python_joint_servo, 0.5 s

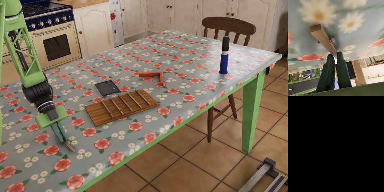R joints -15 51 121 -27 52 -5, 589 52 7, -50 -51 -70, 71 -70 0, 8. Torso joints 609. Base. Camera -150 -360 633, 86 10 -50, 8 -99 -7
arm.servo_j([-0.263, 0.891, 2.120, -0.468, 0.908, -0.085])
arm.gripper.move(0.008)
torso.move(0.609)
base.move(0.000, 0.000, 0.000)

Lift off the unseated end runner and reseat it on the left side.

arm.servo_j([-0.280, 0.888, 2.136, -0.457, 0.896, -0.074])
arm.gripper.move(0.000)
